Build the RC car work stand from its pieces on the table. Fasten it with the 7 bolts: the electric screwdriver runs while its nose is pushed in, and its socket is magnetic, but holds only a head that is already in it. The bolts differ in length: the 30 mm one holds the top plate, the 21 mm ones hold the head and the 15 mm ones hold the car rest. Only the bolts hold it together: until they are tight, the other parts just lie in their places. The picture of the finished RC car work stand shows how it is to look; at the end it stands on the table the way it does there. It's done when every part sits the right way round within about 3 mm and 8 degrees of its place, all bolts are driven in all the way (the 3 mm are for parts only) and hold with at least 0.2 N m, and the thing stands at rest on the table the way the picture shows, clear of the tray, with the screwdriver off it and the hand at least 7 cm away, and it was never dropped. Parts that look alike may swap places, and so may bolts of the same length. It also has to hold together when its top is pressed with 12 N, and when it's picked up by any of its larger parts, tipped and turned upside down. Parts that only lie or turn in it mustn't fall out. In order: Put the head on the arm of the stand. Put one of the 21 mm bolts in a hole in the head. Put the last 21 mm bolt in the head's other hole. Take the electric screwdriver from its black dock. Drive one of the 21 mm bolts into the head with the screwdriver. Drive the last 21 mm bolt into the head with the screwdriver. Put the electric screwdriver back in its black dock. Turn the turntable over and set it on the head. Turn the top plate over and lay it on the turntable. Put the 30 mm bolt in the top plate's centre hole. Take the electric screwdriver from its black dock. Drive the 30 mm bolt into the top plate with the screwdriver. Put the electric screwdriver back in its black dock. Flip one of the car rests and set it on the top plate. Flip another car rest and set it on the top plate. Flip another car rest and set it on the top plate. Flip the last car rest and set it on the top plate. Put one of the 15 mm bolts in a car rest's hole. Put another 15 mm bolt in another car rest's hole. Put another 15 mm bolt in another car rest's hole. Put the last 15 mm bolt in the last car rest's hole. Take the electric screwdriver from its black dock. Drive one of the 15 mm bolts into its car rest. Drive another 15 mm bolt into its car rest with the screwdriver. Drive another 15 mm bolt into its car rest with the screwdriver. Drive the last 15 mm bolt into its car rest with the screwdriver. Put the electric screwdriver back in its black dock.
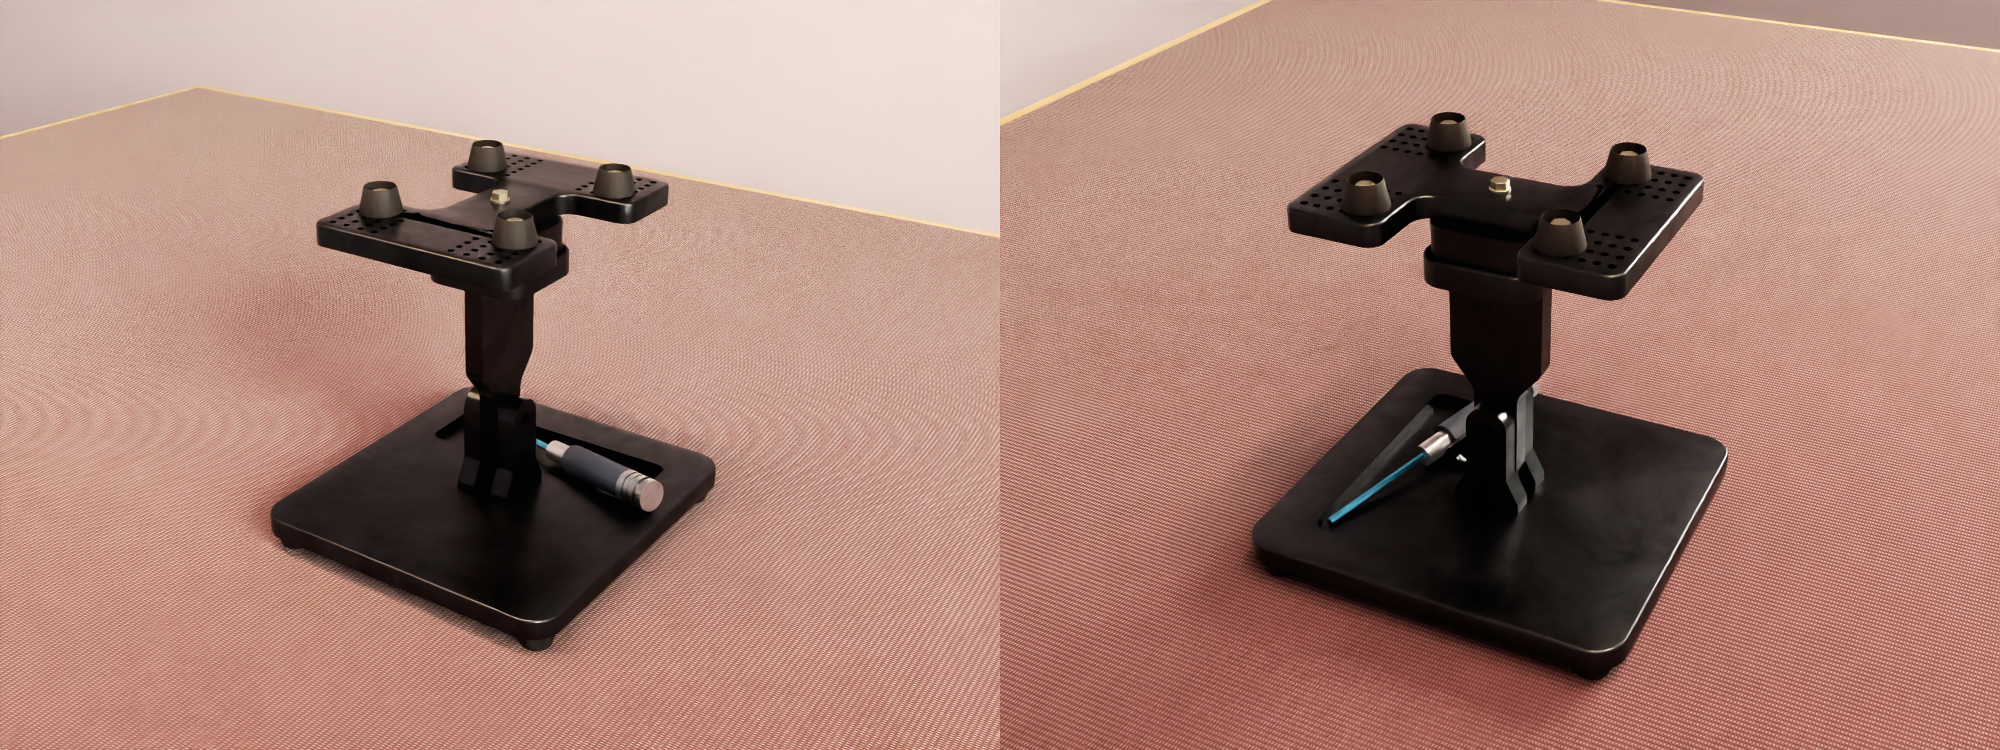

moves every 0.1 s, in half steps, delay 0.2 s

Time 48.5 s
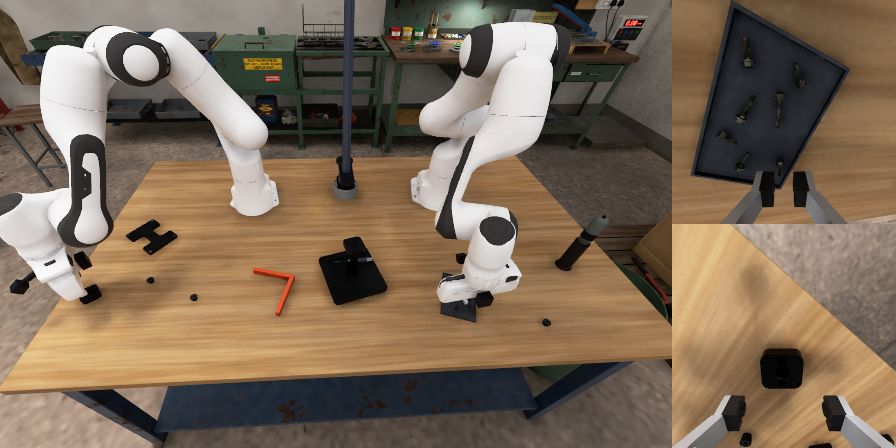C544 R327681373499600500434499575065e384552438 L601687365514599502598486512015e601547436

L500516500
L500510500
L500508500
hold
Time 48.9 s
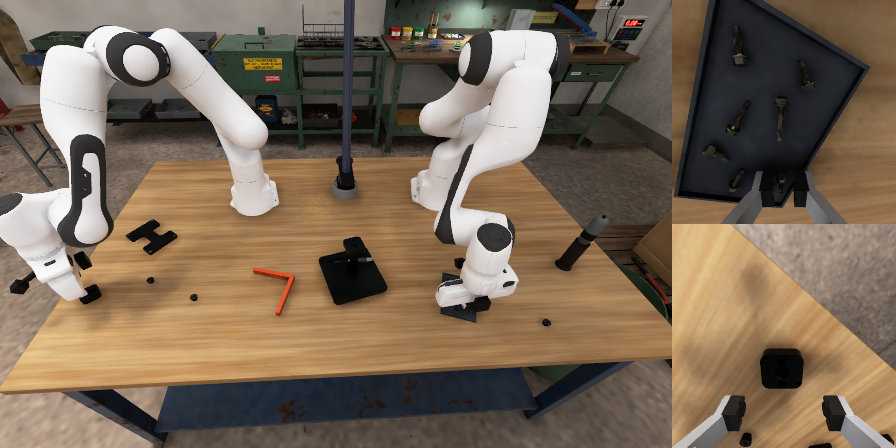C544 R327681373499600500434499575065e384552438 L601691365514599502598486512015e601550432

L500502500
L500500500500500500496
hold
L500500500
L500500500500500500497
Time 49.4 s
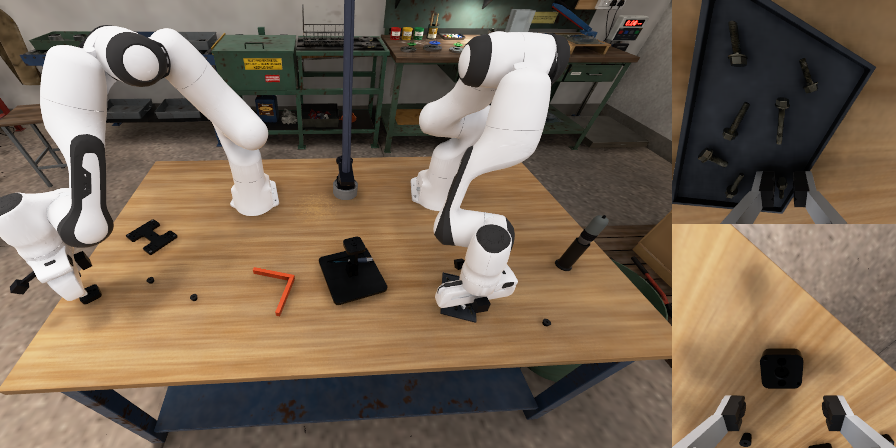C544 R327681373499600500434499575065e384552439 L601692365514599502598486512015e601551432

hold
hold
hold
L500500500500500500497
hold
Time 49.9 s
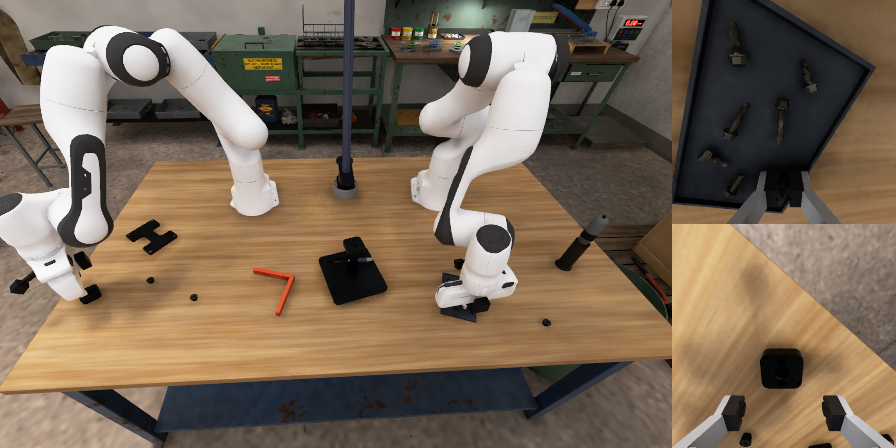C544 R327681373499600500434499575065e384552439 L601692365514599502598486512008e601551432

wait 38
L500494500
L498486501
L494470500501498504500
L486454503507494508500
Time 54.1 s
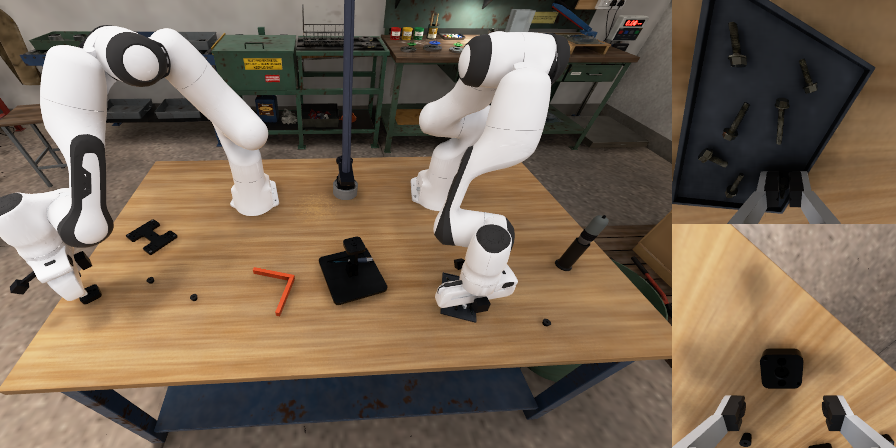C544 R327681373499600500434499575065e384552439 L601692365514599502598486512008e601550432

L472436503514488516500
L453428505522482522500
L437424508531474530500
L425424510537470534500
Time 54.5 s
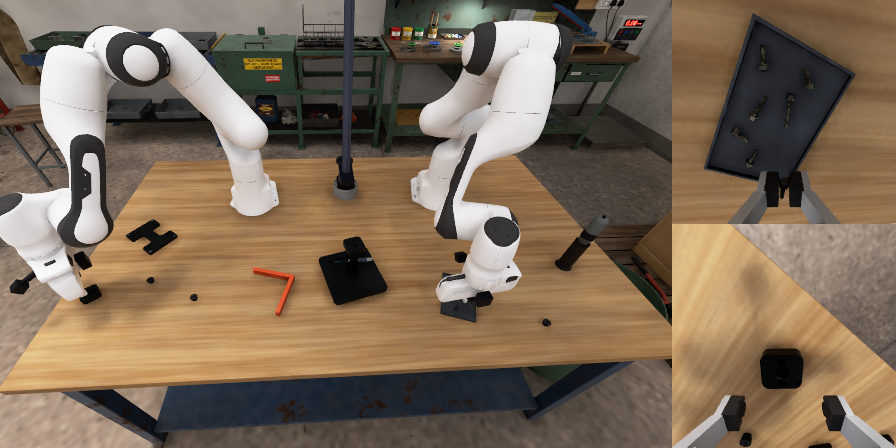C544 R327681373499600500434500575065e384552439 L598683365508599507598491516008e603545437

L418426513539470535500
L410430515544470536500
L406434517546472535500
L406440515547472533500
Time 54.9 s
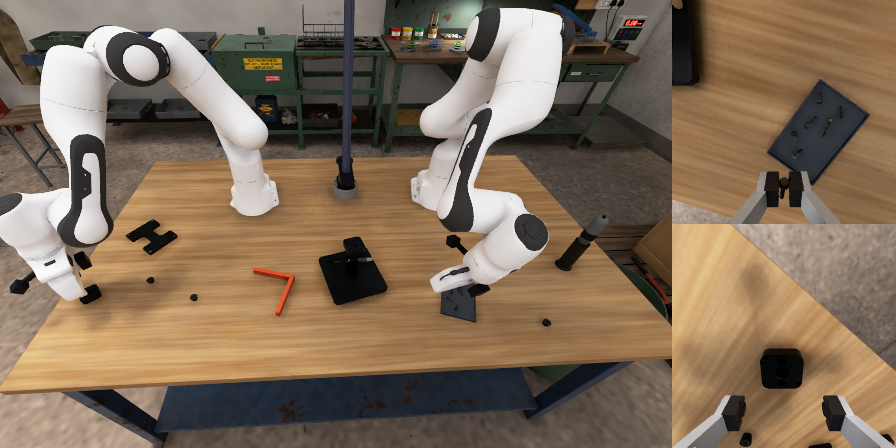C544 R327681373499600500434500575065e384552439 L583668368483594529594506535008e605542443

L405444517549474532500
L403446520551476531500
L401450520552478529500
L399456521554480528500
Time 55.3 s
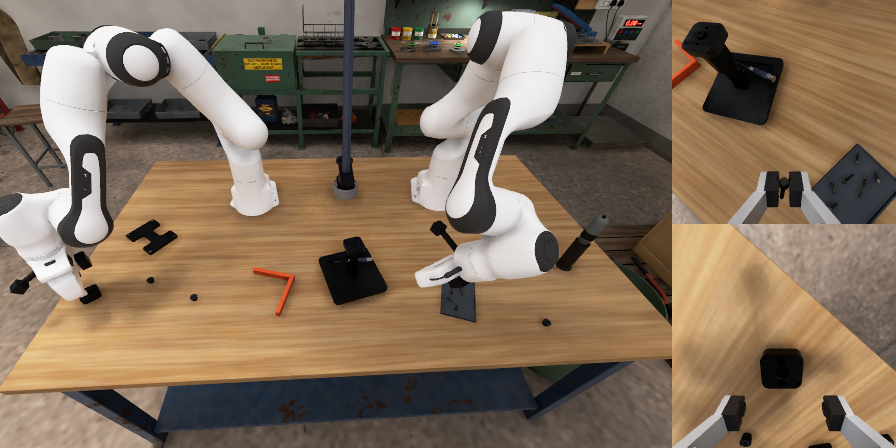C544 R327681373499600500434499575065e384552438 L564655371455574550582512556008e606544439

L401466525554482528500
L403474526554484528500
L412488527548486524500
L426500525538490519500
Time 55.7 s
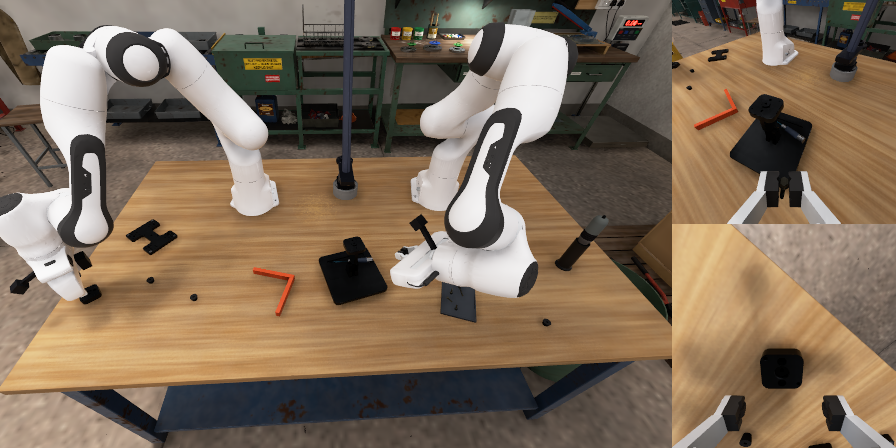C544 R327681373499600500434499575065e384552438 L543646376436543564571503570008e606550432

L448506522526494514500
L469510515516496509500
L485508507508498504500
hold
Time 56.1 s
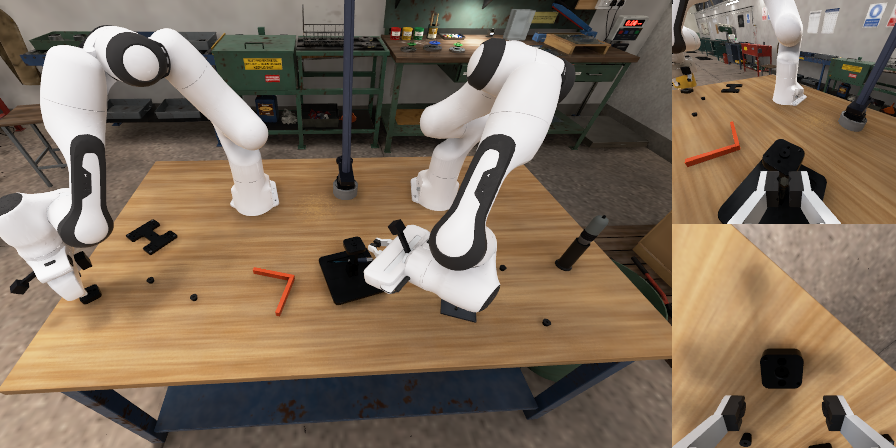C544 R327681373499600500434499575065e384552438 L527645381427516567566492574008e605556426

hold
hold
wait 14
L493502504
L487504511
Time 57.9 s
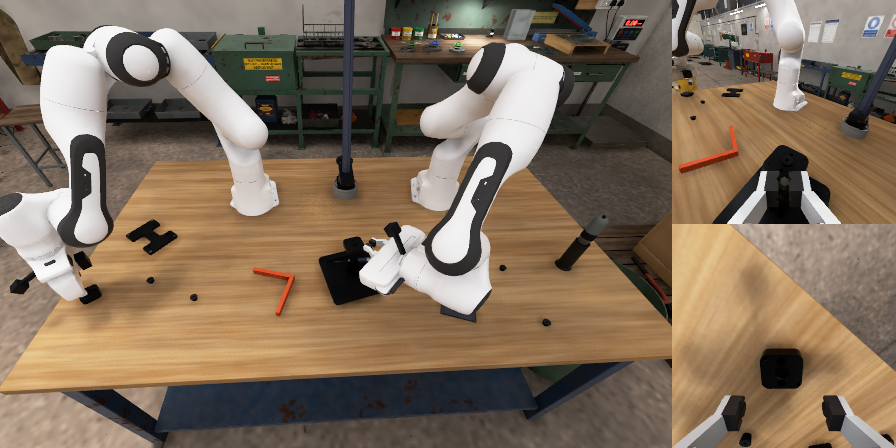C544 R327681373499600500434499575065e384552439 L526646382426512567566491575008e604558425

L476504523
L471506527
L472510524
L480514517
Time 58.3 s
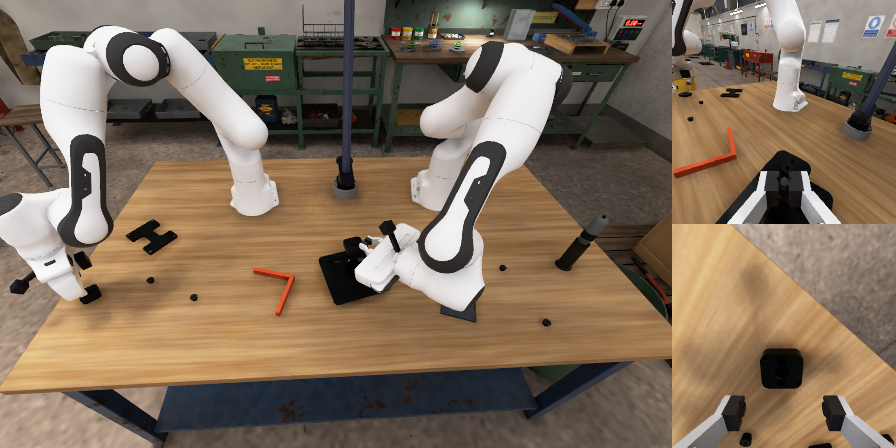C544 R327681373499600500434500575065e384552439 L522646385426512567566491575008e603557425

L490512508
L495506504
L500504500
hold
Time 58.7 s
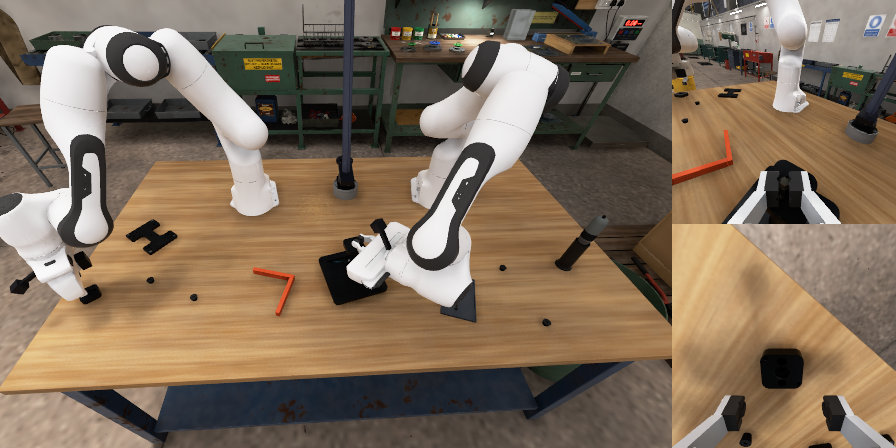C544 R327681373499600500434499575065e384552438 L518649388426512567566491575008e602557425

hold
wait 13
L498500501
L498502501501500497500
L498504501
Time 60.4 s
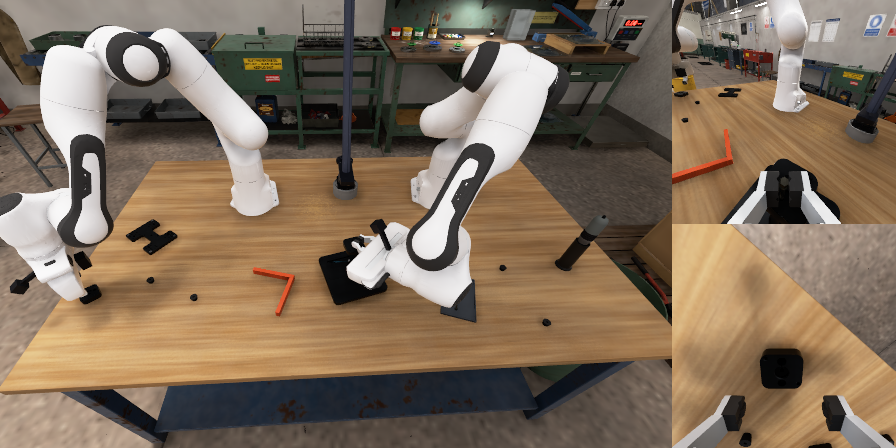C544 R327681373499600500434499575065e384552439 L519649388426512567566491575008e602558425

L500506500
L500506500
L500506500
hold
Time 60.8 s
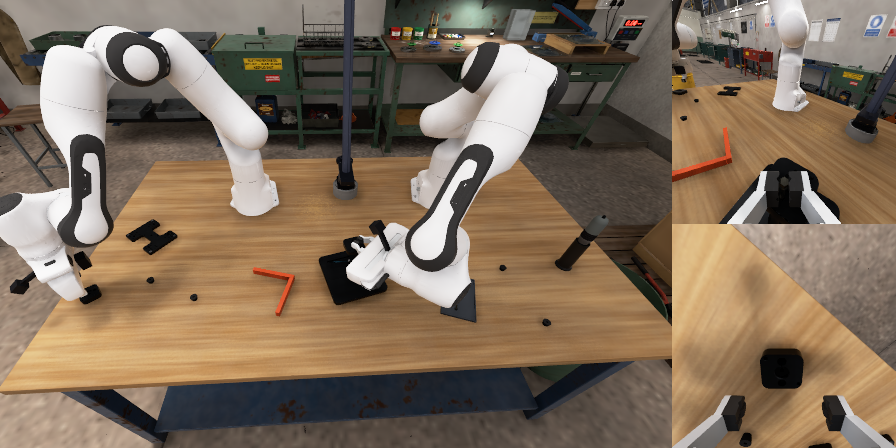C544 R327681373499600500434499575065e384552439 L518650388427513567566490575008e601558425

hold
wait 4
L500504500
L500508500
L500508500
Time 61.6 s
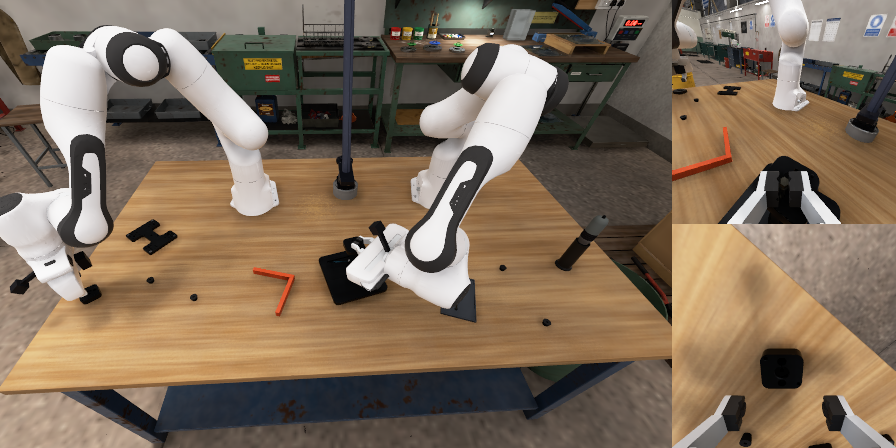C544 R327681373499600500434499575065e384552439 L518651388427513567566490575008e601558424

L500508500
L500506500
L500504500
L500502500
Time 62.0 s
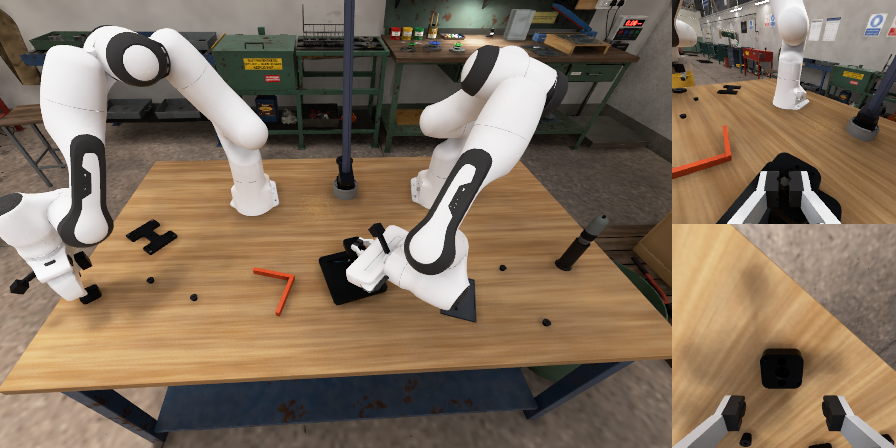C544 R327681373499600500434499575065e384552439 L518653388427513567566490575008e601559423

hold
L500502500
hold
hold
hold
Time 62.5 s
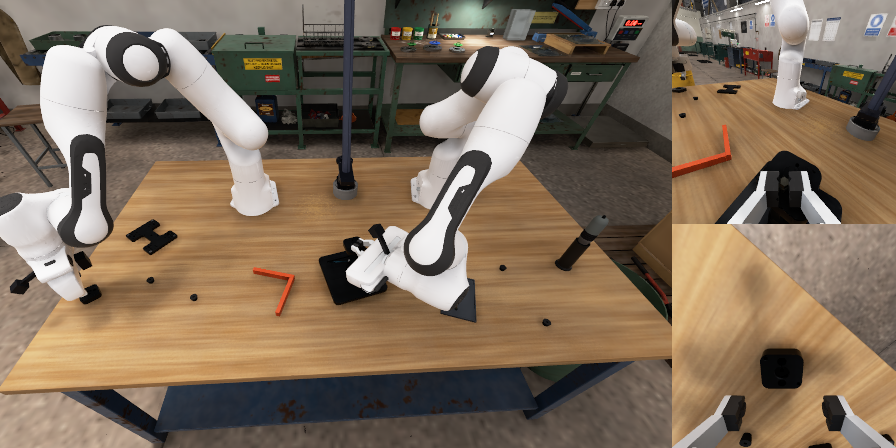C544 R327681373499600500434499575065e384552439 L518653388427513567566490575008e601560423

hold
L500500500500500500507
hold
hold
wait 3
